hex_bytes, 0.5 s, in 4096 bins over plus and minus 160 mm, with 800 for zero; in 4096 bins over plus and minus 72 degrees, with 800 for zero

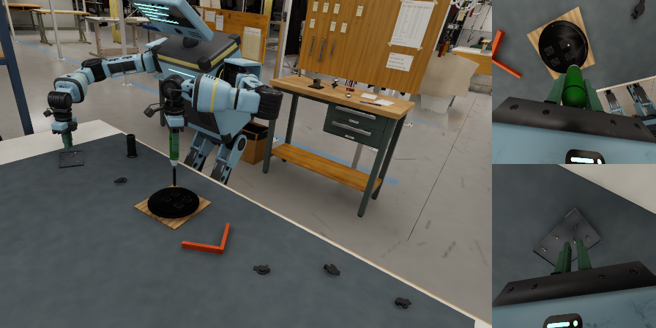R -740 648 1262, -1 100 0, 7 0 100, 12. L -210 475 993, 0 100 1, -37 -1 93, 33. Base. Camera 1466, 4 47 88, 100 -10 0

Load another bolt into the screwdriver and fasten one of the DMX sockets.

8057FE83080080B802E477FF802805800800800FFB800800800
